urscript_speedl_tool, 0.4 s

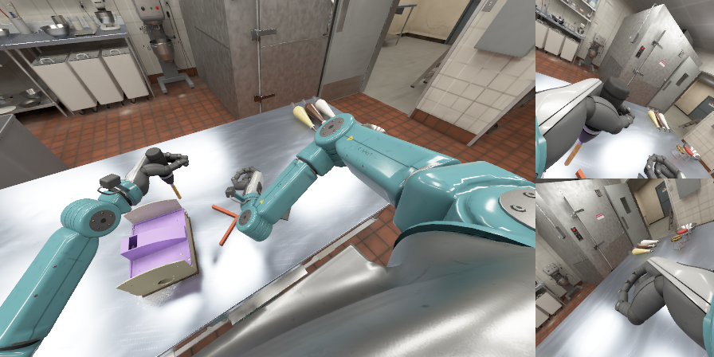R -102 446 407, -70 31 64, 67 -1 74, 0, tips 18 40 106, 20 53 107, 7 45 64. L -233 338 362, 82 24 52, 53 5 -85, 0, tips 15 -43 122, 21 -47 125, 5 -40 122. Base. Head -31 49. Camera 673, 0 75 66, 100 0 0

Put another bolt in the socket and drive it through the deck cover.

speedl(in_tool([0.002, -0.151, 0.118, 0.27, 0.68, -0.07]), a=5) # right
rq_move(255) # right
set_thumb([0.000, 0.000, 0.000]) # right
set_index([0.000, 0.000, 0.000]) # right
set_middle([0.000, 0.000, 0.000]) # right
speedl(in_tool([0.098, 0.021, 0.112, -0.37, 0.04, 0.09]), a=5) # left
rq_move(255) # left
set_thumb([0.000, 0.000, 0.000]) # left
set_index([0.000, 0.000, 0.000]) # left
set_middle([0.000, 0.000, 0.000]) # left
set_base([0.000, 0.000, 0.000])
set_head([0.00, 0.00])
